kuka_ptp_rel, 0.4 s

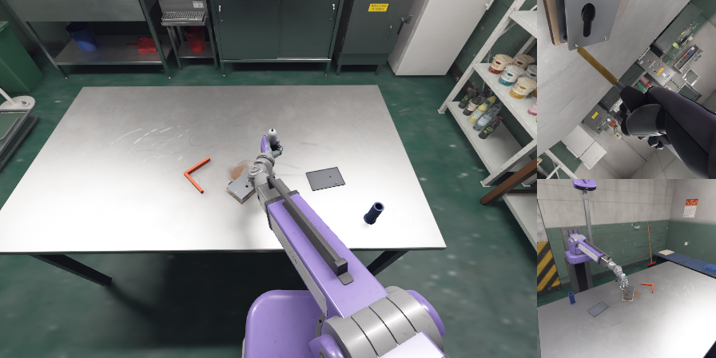R joints -25 68 65 -102 -39 17, 716 124 165, 61 -78 -9, 77 62 -18, 0, tips 36 65 102, 19 31 74, 5 29 74, -8 26 69, -20 27 69. Torso joints 685. Base. Head 1 55. Camera 28 173 894, 57 1 -82, 2 -100 0

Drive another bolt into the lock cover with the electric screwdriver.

PTP_REL {A1 -0.31, A2 0.91, A3 0.1, A4 1.68, A5 0.60, A6 -1.97}
SET_index({index_x 0.9, index_y 0.0, index_z -1.0})
